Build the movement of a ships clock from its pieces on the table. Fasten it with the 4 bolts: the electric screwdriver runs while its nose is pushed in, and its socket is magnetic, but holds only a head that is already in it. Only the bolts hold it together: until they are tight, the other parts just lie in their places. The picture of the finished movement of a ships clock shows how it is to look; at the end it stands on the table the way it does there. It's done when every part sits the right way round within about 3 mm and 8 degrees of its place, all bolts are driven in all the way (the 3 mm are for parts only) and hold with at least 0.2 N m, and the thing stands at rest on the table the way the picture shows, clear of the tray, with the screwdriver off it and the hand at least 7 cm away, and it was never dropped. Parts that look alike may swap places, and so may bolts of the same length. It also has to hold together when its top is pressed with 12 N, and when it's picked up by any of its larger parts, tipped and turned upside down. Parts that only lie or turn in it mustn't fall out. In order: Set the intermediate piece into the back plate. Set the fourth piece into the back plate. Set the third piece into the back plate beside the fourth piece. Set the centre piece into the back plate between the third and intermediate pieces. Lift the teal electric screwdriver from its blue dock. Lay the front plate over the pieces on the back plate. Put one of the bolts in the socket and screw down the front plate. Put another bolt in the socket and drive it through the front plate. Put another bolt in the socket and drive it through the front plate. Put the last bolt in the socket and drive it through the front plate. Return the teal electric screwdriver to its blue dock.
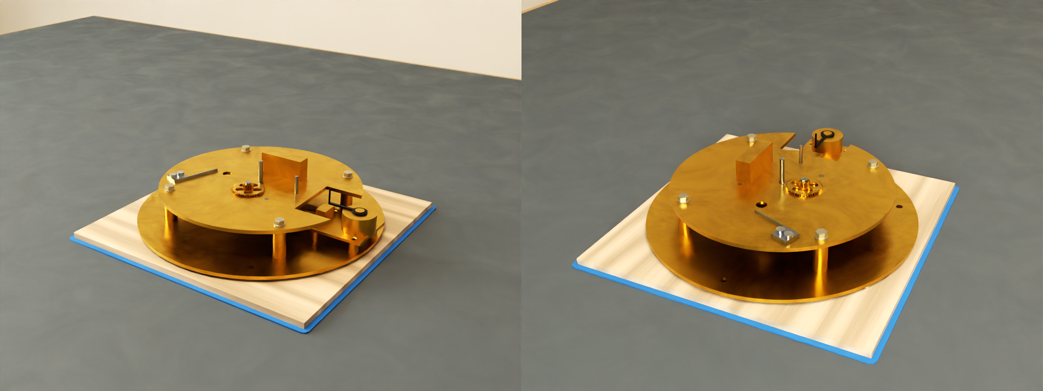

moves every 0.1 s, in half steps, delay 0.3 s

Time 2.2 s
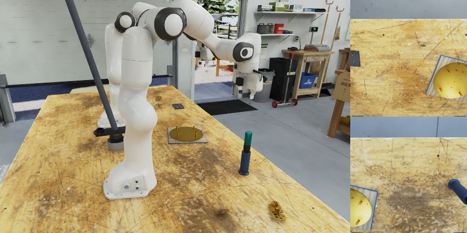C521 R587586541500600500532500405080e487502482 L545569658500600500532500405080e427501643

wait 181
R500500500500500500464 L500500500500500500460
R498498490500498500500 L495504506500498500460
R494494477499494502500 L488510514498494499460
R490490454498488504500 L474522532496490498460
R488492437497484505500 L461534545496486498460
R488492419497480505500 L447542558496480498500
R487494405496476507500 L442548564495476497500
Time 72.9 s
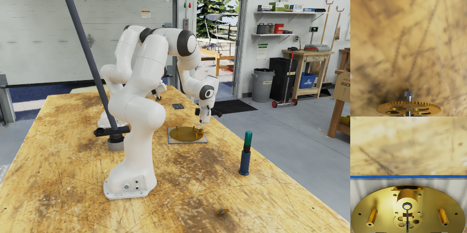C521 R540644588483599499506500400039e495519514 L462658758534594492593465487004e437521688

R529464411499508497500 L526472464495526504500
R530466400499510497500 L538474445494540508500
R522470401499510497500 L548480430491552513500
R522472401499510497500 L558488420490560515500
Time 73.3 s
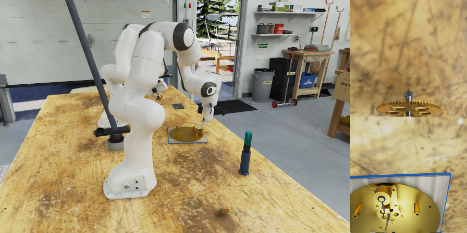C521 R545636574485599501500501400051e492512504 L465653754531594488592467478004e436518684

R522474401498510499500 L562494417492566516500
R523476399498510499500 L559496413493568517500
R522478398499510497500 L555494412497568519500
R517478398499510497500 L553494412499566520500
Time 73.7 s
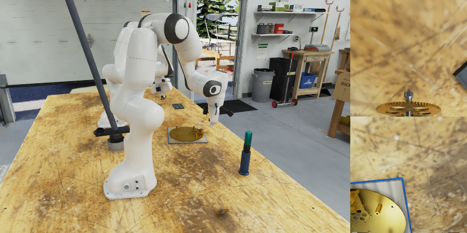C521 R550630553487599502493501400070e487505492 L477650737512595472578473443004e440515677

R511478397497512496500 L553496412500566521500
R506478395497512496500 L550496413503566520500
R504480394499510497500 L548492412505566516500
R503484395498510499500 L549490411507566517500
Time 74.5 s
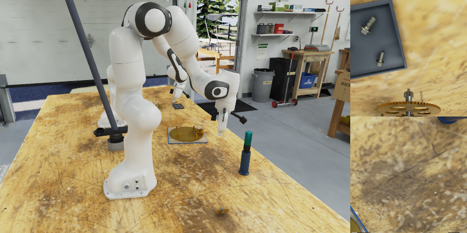C521 R554622509492600503478501403070e472498470 L499647700462592492496489401004e449513659

R488494394497512496500 L539492408514566507500
R484496392496512498500 L535492403513566505500
R481498390496510498500 L532494400510566503500
R479502390497510496500 L533492398506566501500
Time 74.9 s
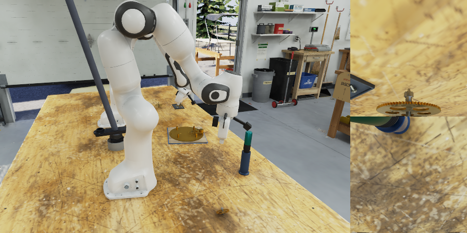C521 R552620486495600503470501405070e463498462 L508646680459588522449498414004e451512648

R473504391497510496500e458506480 L530494400504566500500
R469504396496512498500 L529494402501566498500
R467506399496512498500 L527496401500566500500
R466510401497510496500 L524494398500568500500
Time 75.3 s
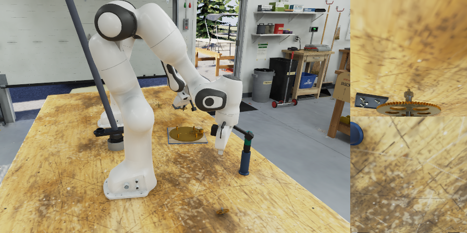C521 R547620462497600502463501407070e453499457 L515644659475586545414501449004e450511639

R466512405497510496500 L520494393498568499500
R469512416496510498500 L515494393498566499500
R475510431496508498500 L513494394500566500500
R481506450 L511496393500566500500
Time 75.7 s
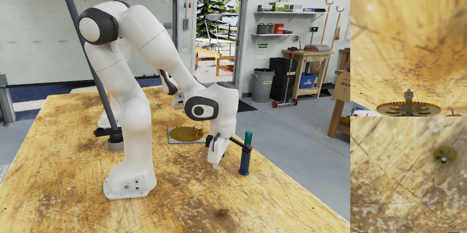C521 R540622441500600502456501410070e447500457 L520643637500586552400502498004e447510633

R489504469497504501500 L510496390498566499500
R496502486 L508494389498566499500
R500500496 L507494393498564499500
L504504403500558500500
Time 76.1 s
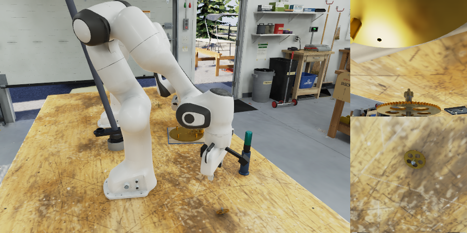C521 R535623430500600501453501412070e447500457 L523642614525586545411501546004e445509628

L502512418499548502500
L501520442499536502500
L501522464498522499500e516514482
L499522484498510499500
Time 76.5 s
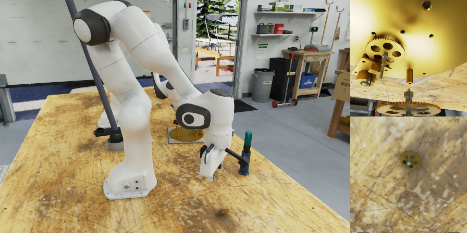C521 R535623430500600500452500412070e447500457 L524642592541586531439501579004e447511624

L500516496
hold
hold
L502500501
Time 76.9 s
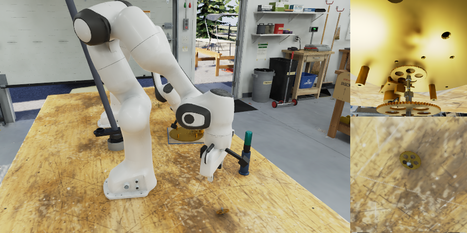C521 R535623430500600500452500412070e447500457 L524646587544586526448502585004e450513622

hold
hold
hold
hold
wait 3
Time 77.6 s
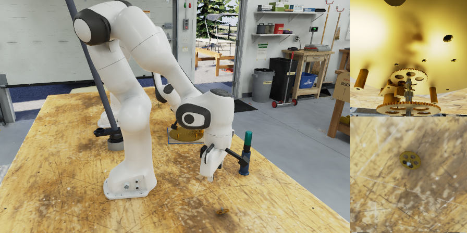C521 R535623430500600500452500412070e447500457 L524647588544586526447502585004e450514621

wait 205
R500502500498498499460
R502506501492494503460 L499502502501500498500
R503514499485488508460 L501506503501498498500
R505526498476476512467 L500510500503498499500
R509536500467464516500 L501510498
R512548502465450520500 L499508497
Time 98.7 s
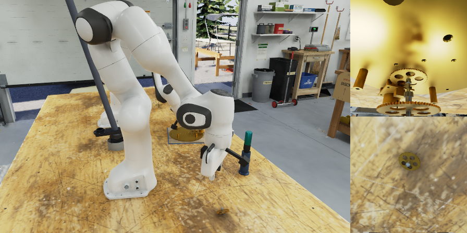C521 R536625430498600494456494410036e450500458 L524647588545585526447502585004e450514621

R515558501469440520500 L500504496
R516560499477436517500
R517558493488440514500 L502500496
R515552492495452509500
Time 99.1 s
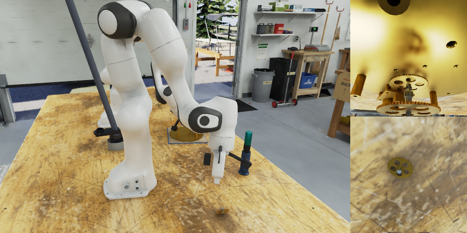C521 R538635430491594468492468406017e470498461 L524649587545585527447501585004e451515620

R511546492499466506500
R505534494501482503500
R501522494502494501500
R502510496
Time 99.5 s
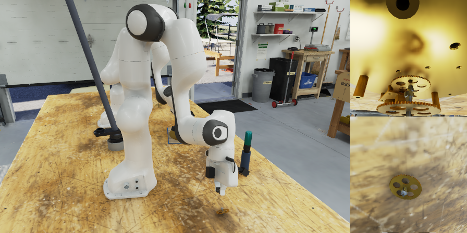C521 R541646429497592460529463412017e488502460 L524649587545585527447501585004e452515620

hold
hold
hold
hold
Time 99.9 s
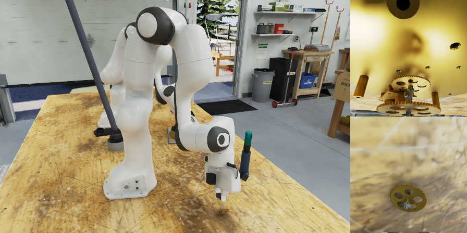C521 R542649428497592461531463412017e492504459 L524649587545585527447501585004e452515620

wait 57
R499496502 L498500499
R499490502501504498500 L497500501498502499500
R501484503500512496500
R503482504499522493500 L498500499
R505484507498536490500 L499500497500502500500
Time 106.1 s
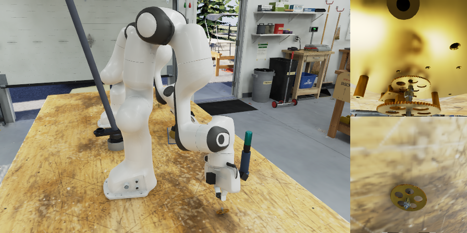C521 R542648428497592461530464412017e491503459 L524649587545585527447501585004e452515620

R507488508497546489500
R506496510497550489500
R505504507497546489500
R503512504496536491500
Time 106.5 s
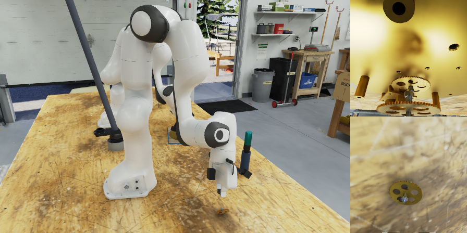C521 R543645429494592461505461408017e487502460 L524649587546585526448502585004e451515620

R502516501497524494500
R500516500499512497500
R499512497
hold
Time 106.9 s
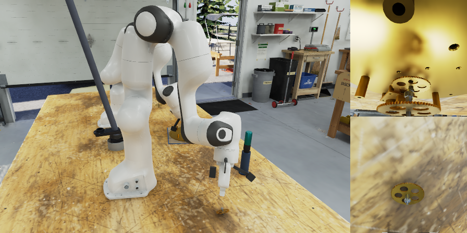C521 R543647430489591461476460412017e490503461 L524649587546585526448502585004e451515620

R499502497
hold
R500500500
hold
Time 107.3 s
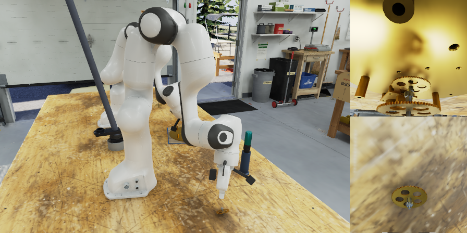C521 R543648430489592461475460412017e492504461 L524649587546585526448502585004e451515620

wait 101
R500502500
R499506497 L502500501
R499512493 L501498503
R498518490499500502500 L500496504
R497524489 L496492507500498500500
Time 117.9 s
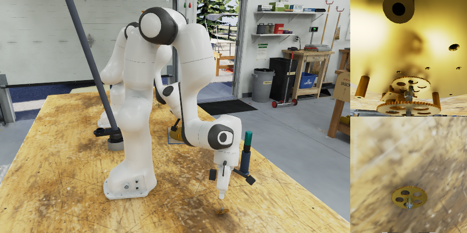C521 R543649430489592461475460412017e493504461 L524649587546585526448502586004e451515620

R495528488 L490492511500490500500
R495526488502502501500 L484492514500480500500
R497520489 L475496521500470500500
R499514493 L467498528500462500500
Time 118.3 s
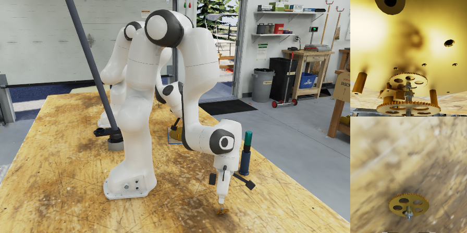C521 R542654428488591461475459412017e499507460 L523648588545585527446502584004e450514621

R498510495 L466504530502456501500
R499506497 L472506524502454501500
L478516516500456500500
R500502500500500500482 L486522509500460500500
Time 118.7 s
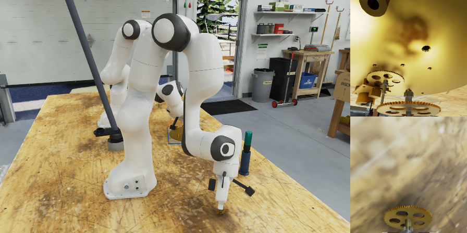C521 R542657426487592462475460412017e503509459 L517647594536585538425502566004e447512621

L493520505502470501500
L496514503502482501500
L498506499500492500500
hold
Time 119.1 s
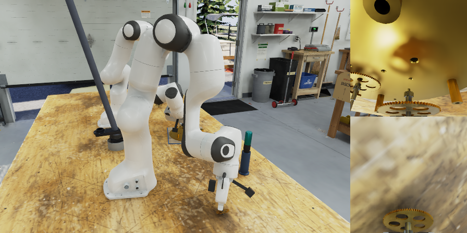C521 R542658426487592462475460412008e504509459 L513651596523585547409502542004e450514619

hold
hold
hold
hold
hold
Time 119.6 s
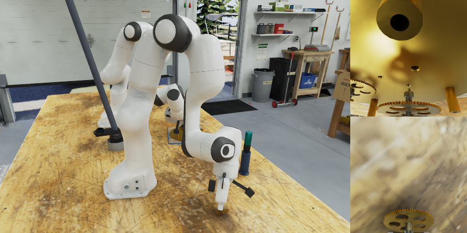C521 R542658426487592462475460412008e504510459 L513652596521585548408502538004e451515619

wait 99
L500502500
L502502501500498500500
L502504501
L502504501502498501500
L499504502
hold
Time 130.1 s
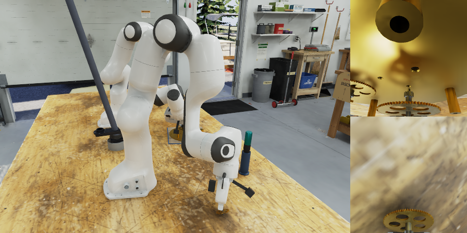C521 R542658426487592462475460412008e504510459 L513653596521585548407502538004e451515619

hold
L500500500
hold
L497502501
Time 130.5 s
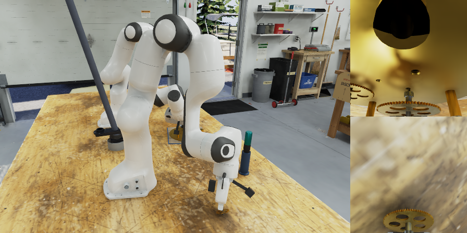C521 R542658426487592462475460412008e504510459 L513653596521585549407501537004e452515619

L499502502
L502502501
hold
L504502497
L501502498
L498502499
hold
L497500501
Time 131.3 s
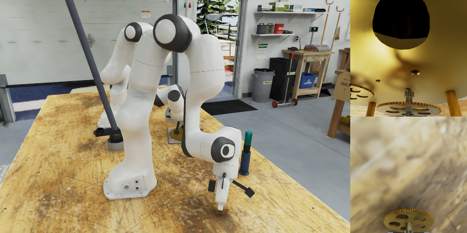C521 R542658426487592462475460412008e504510459 L514653596520585549407501537004e452516618

L497502501
L500502500
L502502501
L502502501
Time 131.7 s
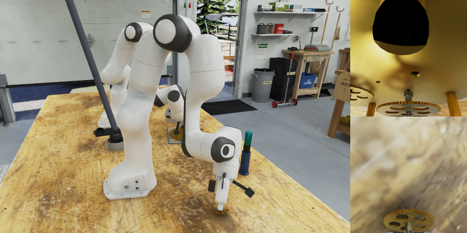C521 R542658426487592462475460412008e504510459 L513654596521585549407501537004e452516618

hold
hold
hold
hold
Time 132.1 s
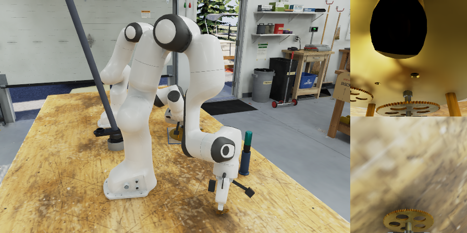C521 R542658426487592462475460412008e504510459 L513654596520585549407501537004e452516618

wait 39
L501500498502498501500
L501502498503496504500
L501502498503494506500
L500502500503494506500
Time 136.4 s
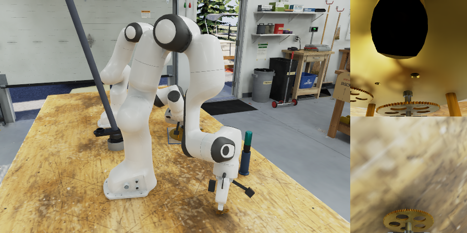C521 R542658426487592462475460412008e504510459 L513654596520585550407500537004e452516618

L500502500504494505500
hold
hold
hold
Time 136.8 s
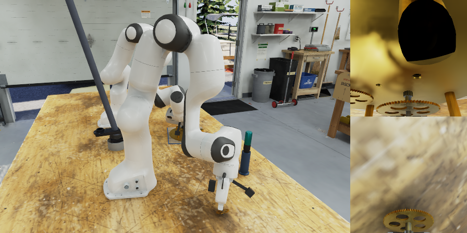C521 R542658426487592462475460412008e504510459 L513654596514584553406496533004e453517618

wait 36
L499502502500500500515
L499502502500500500505
L499502502500500500506
hold
L500500500
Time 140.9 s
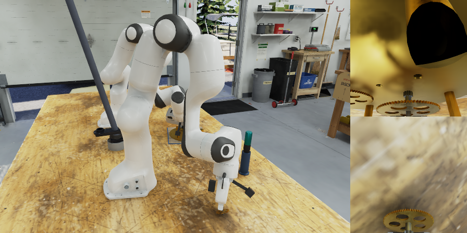C521 R542658426487592462475460412008e504510459 L513654596514584553405495532004e453517618

L500496500
L500490500500500500507
L500480500
L500470500
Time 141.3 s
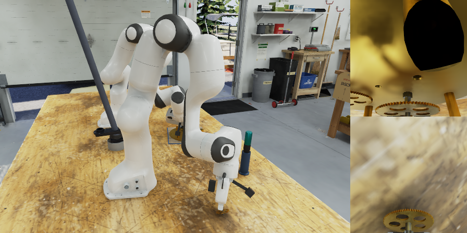C521 R542658426487592462475460412008e504510459 L513654596514584553405495532009e453517618

L503462499
L503462499
L500470500
L499482502
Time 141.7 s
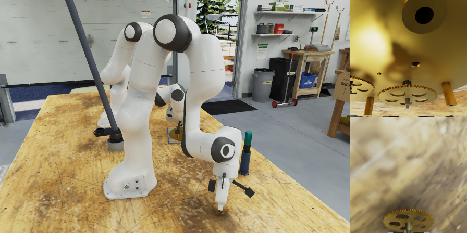C521 R542658426487592462475460412008e504510459 L513649596514584553405495532016e450514619

L499492502
L500496500
hold
hold
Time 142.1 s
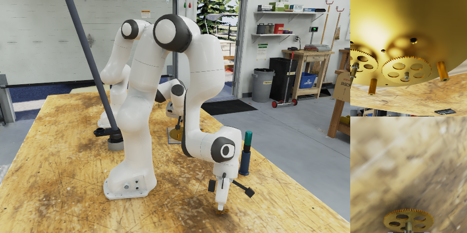C521 R542658426487592462475460412008e504510459 L513644596514584553405495532016e447512620

hold
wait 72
L499496502
L498492504500498500500
R500496500 L494488515500492500505
